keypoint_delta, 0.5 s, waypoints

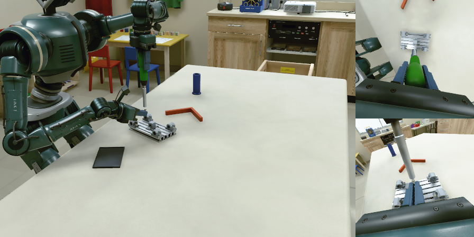R -143 583 1416, 66 37 66, 71 0 -71, 3. L -134 390 1422, -1 100 0, 62 1 -78, 36. Base. Camera 682, 0 39 92, 100 1 0

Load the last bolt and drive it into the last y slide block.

R492491506517500483508500487 L500499500493500508506500493
